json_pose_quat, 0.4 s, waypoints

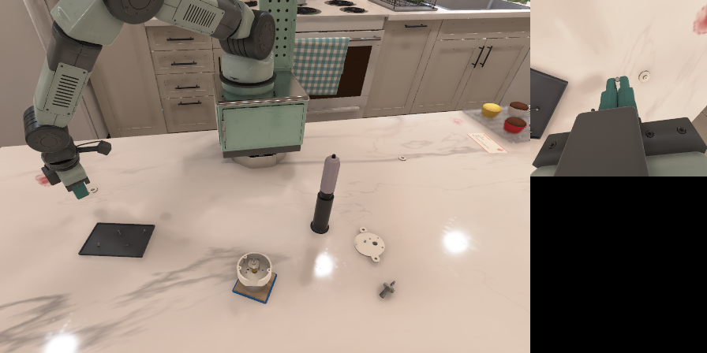R 193 -495 64, -25 -11 -96, -81 -52 27, 6. Camera 847 -150 596, -76 16 -63, 19 98 2
{"arm": {"position": [0.193, -0.495, 0.064], "rotation": [0.110, 0.867, -0.478, -0.083], "gripper": 0.006}}

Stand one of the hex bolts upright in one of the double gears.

{"arm": {"position": [0.150, -0.496, 0.060], "rotation": [0.164, 0.811, -0.557, 0.066], "gripper": 0.000}}
